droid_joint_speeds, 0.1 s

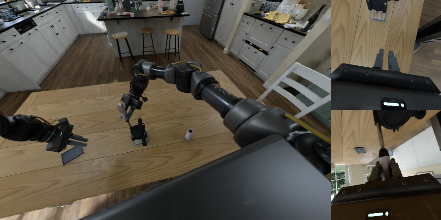R joints 82 2 -93 52 -69 44 19, 525 62 988, -47 62 -63, -80 -60 1, 28. L joints 84 58 -95 110 -61 15 -135, 457 272 970, -7 -49 -87, -99 15 0, 14. Torso joints 799. Base. Camera 121 -26 1489, 59 -22 -78, -35 -94 0

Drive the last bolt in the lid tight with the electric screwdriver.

[0.06, 0.09, 0.14, 0.19, -0.07, -0.08, 0.11, 1.00, 0.00, 0.01, 0.00, 0.03, 0.00, -0.01, 0.02, 0.87, 0.001, 0.000, 0.000, 0.00]
